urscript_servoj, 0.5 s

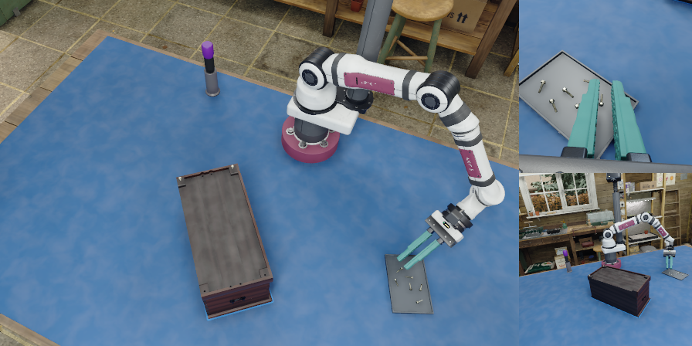R joints -76 66 77 -81 88 -62, 286 354 47, 70 -45 -55, -54 -84 0, 13. Camera 835 221 1068, -51 -24 -82, -42 91 0
servoj([-1.3274, 1.1462, 1.3485, -1.4093, 1.5279, -1.0898])
rq_move(213)

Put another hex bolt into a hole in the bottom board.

servoj([-1.3305, 1.1847, 1.3226, -1.4052, 1.5085, -1.0691])
